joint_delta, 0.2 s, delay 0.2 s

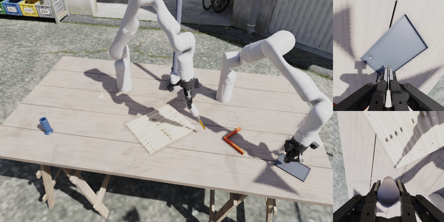R joints 64 31 19 81 -13 58 60, 399 124 225, 10 16 -98, -97 -22 -14, 35. L joints -22 51 24 79 -27 58 -52, 536 625 57, 2 -9 -100, 97 26 -1, 2. Camera 1323 159 1017, -72 -12 -68, -16 99 0

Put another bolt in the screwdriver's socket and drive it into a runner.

R499498500501499500501490 L484474452536521493627498
